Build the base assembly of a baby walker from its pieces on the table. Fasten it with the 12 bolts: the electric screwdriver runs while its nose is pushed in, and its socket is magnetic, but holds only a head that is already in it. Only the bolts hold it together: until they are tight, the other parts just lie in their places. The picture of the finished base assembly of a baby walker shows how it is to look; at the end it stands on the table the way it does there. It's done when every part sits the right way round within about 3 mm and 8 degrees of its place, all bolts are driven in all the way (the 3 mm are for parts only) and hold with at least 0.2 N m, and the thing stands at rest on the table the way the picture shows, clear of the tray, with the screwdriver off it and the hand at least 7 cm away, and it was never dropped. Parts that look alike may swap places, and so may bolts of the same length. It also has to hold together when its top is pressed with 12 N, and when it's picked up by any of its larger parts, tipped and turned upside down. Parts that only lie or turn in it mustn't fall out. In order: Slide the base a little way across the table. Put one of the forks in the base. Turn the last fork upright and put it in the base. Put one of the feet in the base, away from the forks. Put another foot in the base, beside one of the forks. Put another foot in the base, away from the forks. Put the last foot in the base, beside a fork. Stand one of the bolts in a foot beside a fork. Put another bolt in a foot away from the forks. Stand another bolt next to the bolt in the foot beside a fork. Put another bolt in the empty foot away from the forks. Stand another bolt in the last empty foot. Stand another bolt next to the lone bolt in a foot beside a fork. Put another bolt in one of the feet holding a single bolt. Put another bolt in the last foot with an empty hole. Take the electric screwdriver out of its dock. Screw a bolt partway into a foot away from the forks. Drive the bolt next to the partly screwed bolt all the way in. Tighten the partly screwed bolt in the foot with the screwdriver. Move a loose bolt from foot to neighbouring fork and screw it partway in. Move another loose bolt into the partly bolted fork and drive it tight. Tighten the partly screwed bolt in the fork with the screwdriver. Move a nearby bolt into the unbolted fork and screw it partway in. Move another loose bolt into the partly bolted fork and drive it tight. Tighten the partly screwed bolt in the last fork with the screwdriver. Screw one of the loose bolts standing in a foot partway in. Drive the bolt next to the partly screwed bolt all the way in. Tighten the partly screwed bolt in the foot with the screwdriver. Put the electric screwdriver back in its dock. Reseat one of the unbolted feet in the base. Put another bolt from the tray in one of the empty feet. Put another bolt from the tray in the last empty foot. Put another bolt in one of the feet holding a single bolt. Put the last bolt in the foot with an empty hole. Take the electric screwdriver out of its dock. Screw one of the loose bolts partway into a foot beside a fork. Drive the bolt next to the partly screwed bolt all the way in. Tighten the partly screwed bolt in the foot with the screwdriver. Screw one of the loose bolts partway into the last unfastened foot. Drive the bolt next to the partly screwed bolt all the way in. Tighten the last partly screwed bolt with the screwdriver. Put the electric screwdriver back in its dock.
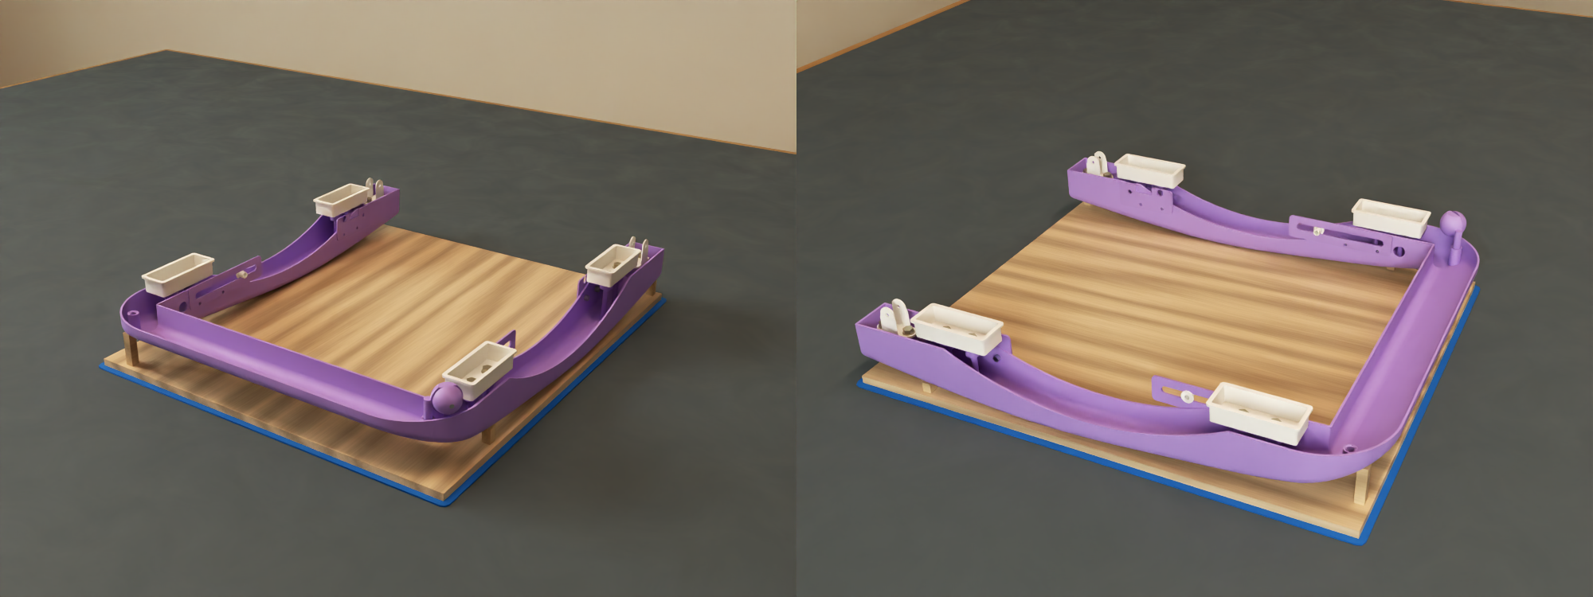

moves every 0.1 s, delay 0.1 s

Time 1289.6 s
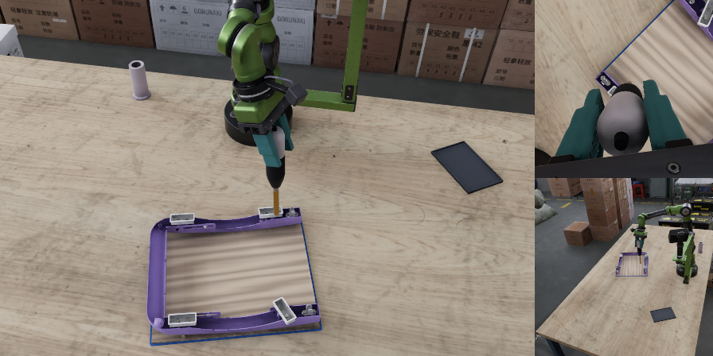C546 R505680436528595485451501413037e493610523

R504499457500511500500
R503499456499511500500
R503499456499512500500
R503499456499512500500
R503499456500511501500
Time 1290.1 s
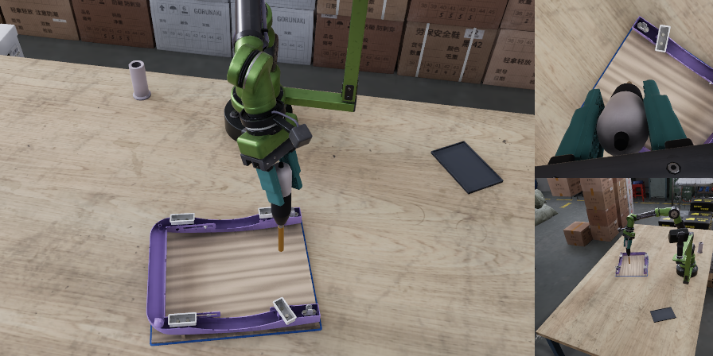C546 R507680413524595480433501426037e491616504

R503499456500511501500
R503500459499511500500
R502503464499510500500
R501507471500507500500
R501511481500505500500
